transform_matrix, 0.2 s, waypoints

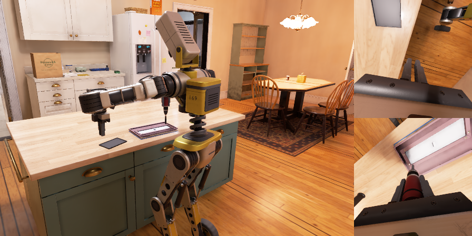R 433 -273 177, 0 0 -100, 50 86 0, 35. L 361 325 139, 0 0 -100, -100 9 0, 9. Base. Camera -730 1027 620, 60 -74 -30, -77 -63 2
right matrix: -0.865 0.502 0.001 0.433 0.502 0.865 0.003 -0.273 0.001 0.003 -1.000 0.177; gripper: 0.035
left matrix: -0.094 -0.996 -0.001 0.361 -0.996 0.094 0.000 0.325 0.000 0.001 -1.000 0.139; gripper: 0.009
base: 0.000 0.000 0.000

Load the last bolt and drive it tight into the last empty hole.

right matrix: -0.864 0.503 -0.003 0.435 0.503 0.864 0.001 -0.274 0.003 -0.001 -1.000 0.178; gripper: 0.000
left matrix: -0.094 -0.996 -0.001 0.361 -0.996 0.094 0.000 0.325 0.000 0.001 -1.000 0.140; gripper: 0.010
